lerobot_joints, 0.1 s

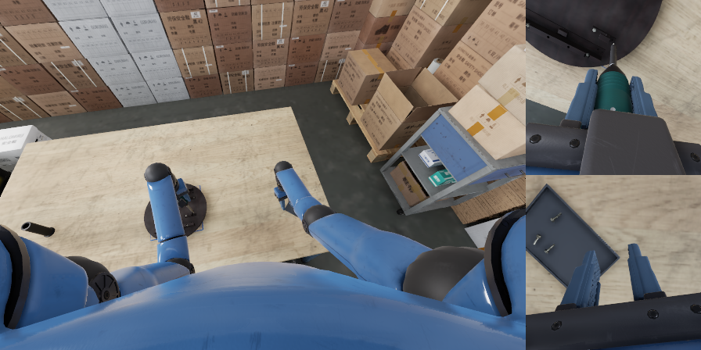R joints -15 25 42 -3 -89 -8, 455 -126 72, -35 -14 -93, -40 92 1, 34. L joints 18 3 101 0 -104 11, 434 332 204, 0 -1 -100, 49 -87 1, 36. Torso joints 844. Base. Camera 98 0 993, 50 -1 -87, -2 -100 0
{"right_j1.pos": -14.9, "right_j2.pos": 25.2, "right_j3.pos": 42.2, "right_j4.pos": -2.7, "right_j5.pos": -89.1, "right_j6.pos": -8.2, "right_grip.pos": 36, "left_j1.pos": 18.3, "left_j2.pos": 2.9, "left_j3.pos": 101.1, "left_j4.pos": 0.5, "left_j5.pos": -104.4, "left_j6.pos": 11.1, "left_grip.pos": 39, "t1.pos": 843.6, "forward.pos": 0.0, "left.pos": 0.0, "turn_left.pos": 0.0}

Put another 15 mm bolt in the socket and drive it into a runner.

{"right_j1.pos": -15.4, "right_j2.pos": 19.1, "right_j3.pos": 52.3, "right_j4.pos": -8.0, "right_j5.pos": -87.7, "right_j6.pos": -27.1, "right_grip.pos": 36, "left_j1.pos": 18.3, "left_j2.pos": 3.1, "left_j3.pos": 99.7, "left_j4.pos": 0.1, "left_j5.pos": -103.2, "left_j6.pos": 11.7, "left_grip.pos": 28, "t1.pos": 843.8, "forward.pos": 0.1, "left.pos": 0.2, "turn_left.pos": 0.0}
